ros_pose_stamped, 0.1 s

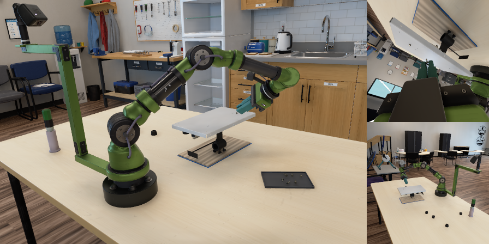R 446 -143 945, 0 80 -60, -73 -41 -54, 6. Camera -481 -666 1258, 71 63 -32, 65 -76 -6
pose: {position: {x: 0.4459, y: -0.1430, z: 0.9449}, orientation: {x: -0.820, y: 0.356, z: 0.181, w: 0.410}}
gripper: {position: 0.0064}

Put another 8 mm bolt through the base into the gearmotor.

pose: {position: {x: 0.4542, y: -0.1306, z: 0.9497}, orientation: {x: -0.755, y: 0.431, z: 0.230, w: 0.437}}
gripper: {position: 0.0065}
